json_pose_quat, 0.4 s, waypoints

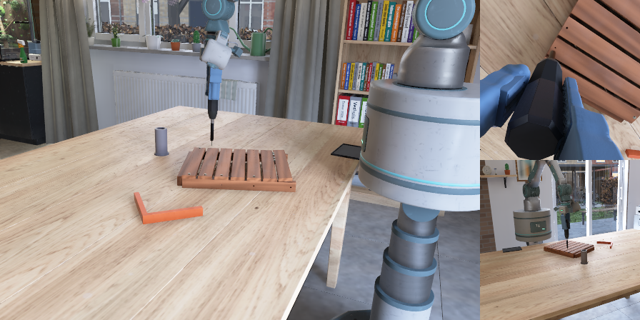R 610 55 205, 3 3 -100, -60 80 0, 29. Base. Camera 65 1122 405, 37 -87 -32, -92 -40 3
{"arm": {"position": [0.610, 0.055, 0.205], "rotation": [0.021, -0.317, 0.948, 0.009], "gripper": 0.029}, "base": [0.000, 0.000, 0.000]}

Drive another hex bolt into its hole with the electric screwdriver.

{"arm": {"position": [0.608, 0.054, 0.203], "rotation": [0.021, -0.316, 0.949, 0.007], "gripper": 0.000}}
